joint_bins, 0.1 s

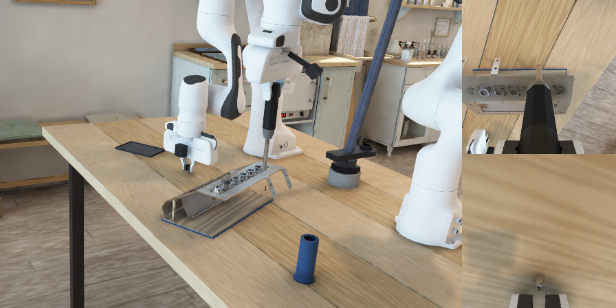R joints 5 20 5 156 -21 5 14, 427 -256 20, 0 0 -100, -31 95 0, 9. L joints 1 -19 20 134 8 63 -49, 477 182 356, 0 -1 -100, 91 42 0, 28. Camera 1229 1119 595, -54 -78 -31, -83 55 8

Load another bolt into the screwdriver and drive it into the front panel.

128 129 127 128 128 128 128 30 128 128 128 128 128 128 128 0
